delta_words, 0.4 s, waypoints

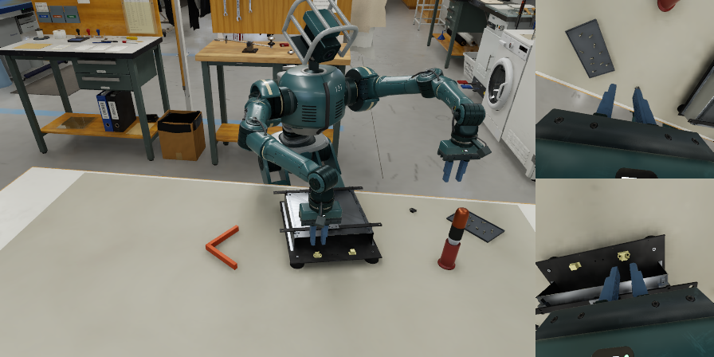R 134 746 852, -1 100 0, -100 -1 -10, 20. L 564 641 1016, 1 100 0, -100 1 -6, 30. Base. Camera 822, -1 53 85, 100 2 0

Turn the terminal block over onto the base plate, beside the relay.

R right 1 up 6 tipaway 0 L right 0
